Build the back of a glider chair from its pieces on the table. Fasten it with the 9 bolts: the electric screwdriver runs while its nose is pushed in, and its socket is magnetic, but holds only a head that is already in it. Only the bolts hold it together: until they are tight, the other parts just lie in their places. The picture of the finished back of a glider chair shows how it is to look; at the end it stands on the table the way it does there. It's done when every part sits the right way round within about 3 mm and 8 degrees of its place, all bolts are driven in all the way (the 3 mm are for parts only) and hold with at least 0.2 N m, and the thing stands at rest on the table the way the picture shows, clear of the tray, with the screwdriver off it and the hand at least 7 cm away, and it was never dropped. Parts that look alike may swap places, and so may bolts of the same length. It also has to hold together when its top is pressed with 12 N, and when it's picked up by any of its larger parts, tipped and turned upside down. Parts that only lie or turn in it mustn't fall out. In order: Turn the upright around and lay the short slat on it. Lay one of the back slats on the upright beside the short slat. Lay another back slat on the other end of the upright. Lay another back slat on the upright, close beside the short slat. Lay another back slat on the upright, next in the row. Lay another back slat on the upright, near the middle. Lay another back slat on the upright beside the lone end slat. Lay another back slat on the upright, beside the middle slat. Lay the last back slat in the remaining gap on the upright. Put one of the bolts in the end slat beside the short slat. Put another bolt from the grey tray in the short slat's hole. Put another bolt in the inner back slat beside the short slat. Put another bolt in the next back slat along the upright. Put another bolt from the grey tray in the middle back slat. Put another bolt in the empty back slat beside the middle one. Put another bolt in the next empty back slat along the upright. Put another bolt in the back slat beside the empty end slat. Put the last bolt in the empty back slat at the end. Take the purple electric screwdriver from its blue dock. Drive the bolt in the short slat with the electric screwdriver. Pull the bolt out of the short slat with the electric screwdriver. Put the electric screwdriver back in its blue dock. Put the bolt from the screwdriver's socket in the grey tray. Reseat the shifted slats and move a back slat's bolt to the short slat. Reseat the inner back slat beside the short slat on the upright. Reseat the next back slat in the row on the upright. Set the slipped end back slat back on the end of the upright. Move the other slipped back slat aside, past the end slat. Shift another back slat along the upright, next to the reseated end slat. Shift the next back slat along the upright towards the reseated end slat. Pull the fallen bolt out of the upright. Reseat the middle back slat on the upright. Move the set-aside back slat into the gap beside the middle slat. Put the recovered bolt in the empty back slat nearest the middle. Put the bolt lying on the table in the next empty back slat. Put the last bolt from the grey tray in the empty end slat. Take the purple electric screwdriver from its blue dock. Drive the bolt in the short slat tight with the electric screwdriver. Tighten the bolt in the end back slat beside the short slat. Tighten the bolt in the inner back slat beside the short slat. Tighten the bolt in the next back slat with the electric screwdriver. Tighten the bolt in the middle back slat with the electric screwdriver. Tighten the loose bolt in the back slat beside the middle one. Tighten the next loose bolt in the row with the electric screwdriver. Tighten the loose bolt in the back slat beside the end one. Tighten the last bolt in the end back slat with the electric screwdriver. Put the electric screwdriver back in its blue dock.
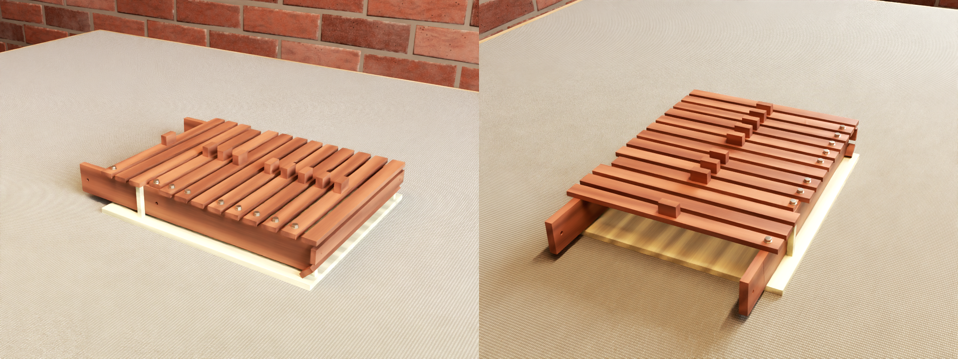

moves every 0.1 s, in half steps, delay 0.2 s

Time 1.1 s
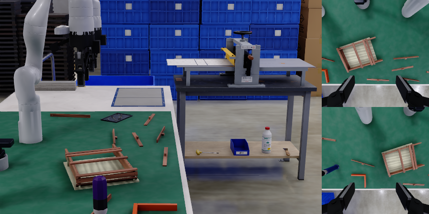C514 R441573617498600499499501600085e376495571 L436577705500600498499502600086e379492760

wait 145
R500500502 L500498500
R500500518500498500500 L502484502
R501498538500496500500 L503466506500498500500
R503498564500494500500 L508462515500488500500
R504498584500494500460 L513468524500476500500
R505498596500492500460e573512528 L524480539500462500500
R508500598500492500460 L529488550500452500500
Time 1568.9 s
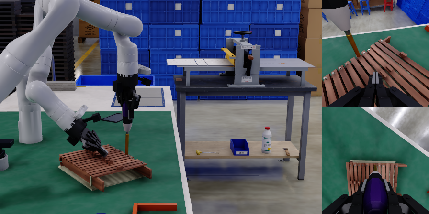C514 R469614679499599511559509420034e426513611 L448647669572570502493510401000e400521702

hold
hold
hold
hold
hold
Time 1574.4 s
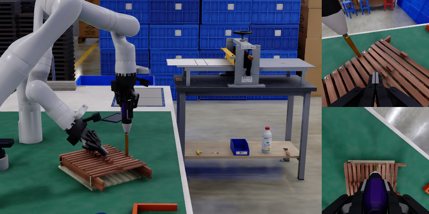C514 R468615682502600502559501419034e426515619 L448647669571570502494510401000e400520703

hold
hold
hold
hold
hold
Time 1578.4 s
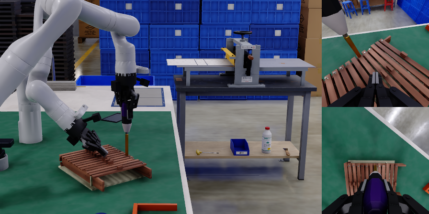C514 R468615682502600502559501419034e426515619 L448647669571570502494510401000e400520703

hold
hold
hold
hold
hold
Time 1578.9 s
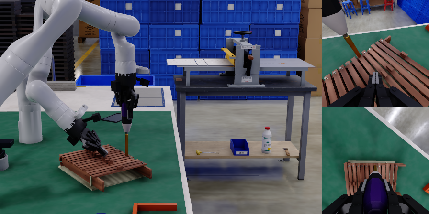C514 R468615682502600502559501419034e426515619 L448647669571570502494510401000e400520703

hold
hold
hold
hold
hold
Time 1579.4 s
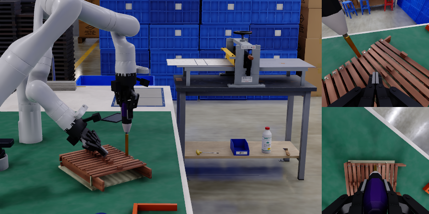C514 R468615682502600502559501419034e426515619 L448647669571570502494510401000e400520703

hold
hold
hold
hold
R502508500 L500504500
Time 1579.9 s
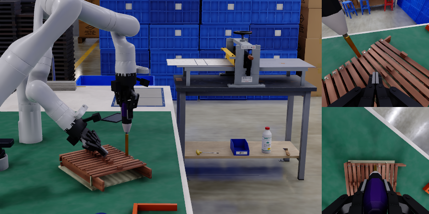C514 R468615682502600502559501419034e426515619 L448647669571570502494510401000e400520703

R502504500 L500508500
R500500500 L500510500
R500496498
R500486498
R498472498502502498500
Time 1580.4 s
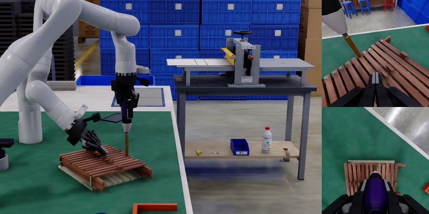C514 R468614682502600502559501419034e425515619 L448647669572570502494510401000e400520702

R490462503499502496500
R478472515501500492500
R469492521501498492500 L500504500
R472496518501500492500 L500496502
R478496515501500494500 L497490506
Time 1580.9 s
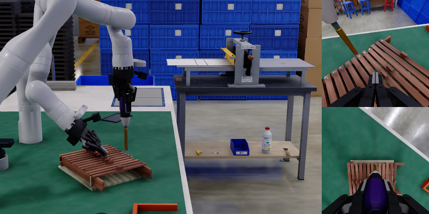C514 R466609683505600503558499419034e421511619 L448647669572570502494510401000e400521702

R481502511501500496500 L492488513
R489502510 L485492520
R495502505 L476498532
L476498530
R500500500 L479500525
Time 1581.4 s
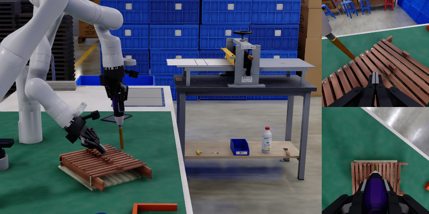C514 R460610687510599504559497419034e416508620 L446646672571570503494510401000e399518704

L488504518
L495508509
R500498500500500498500 L498510502
L498510500
L500506500
